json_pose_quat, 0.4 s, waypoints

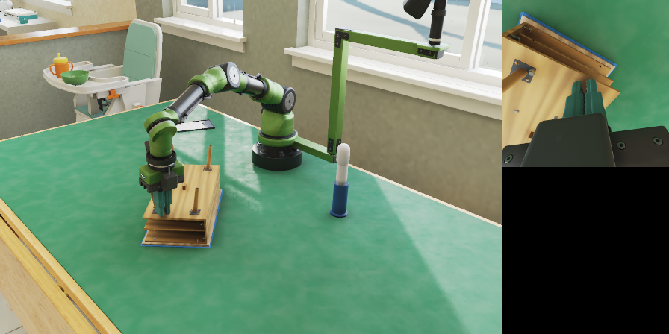R 553 176 95, 0 -10 -100, 100 -5 0, 6. Camera 1105 1139 717, -59 -68 -42, -76 66 0
{"arm": {"position": [0.553, 0.176, 0.095], "rotation": [0.034, 0.725, 0.687, -0.036], "gripper": 0.006}}

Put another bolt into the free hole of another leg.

{"arm": {"position": [0.553, 0.176, 0.089], "rotation": [0.035, 0.725, 0.687, -0.036], "gripper": 0.000}}
